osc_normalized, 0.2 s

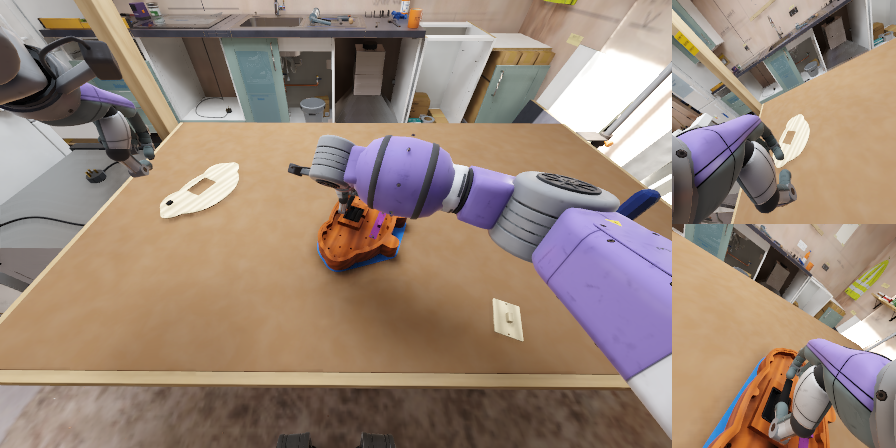R 602 -34 837, 2 -5 -100, 92 -40 4, 23, tips 16 20 107, 16 73 108, 6 44 66, -10 42 59. L 483 294 1032, 0 0 -100, -94 -34 0, 8, tips 18 -31 107, 18 -63 108, 7 -43 74, -10 -40 66. Base. Head 0 50. Camera 180 0 1249, 64 0 -77, 0 -100 0

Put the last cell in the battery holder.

[-0.005, -0.002, -0.095, 0.028, -0.001, 0.011, 0.83, 0.000, 0.000, 0.000, 0.000, 0.000, 0.000, 0.000, 0.000, 0.000, 0.000, 0.000, 0.000, 0.000, 0.000, 0.000, 0.000, 0.000, 0.000, 0.84, 0.000, 0.000, 0.000, 0.000, 0.000, 0.000, 0.000, 0.000, 0.000, 0.000, 0.000, 0.000, 0.000, 0.000, 0.000, 0.000, 0.000]
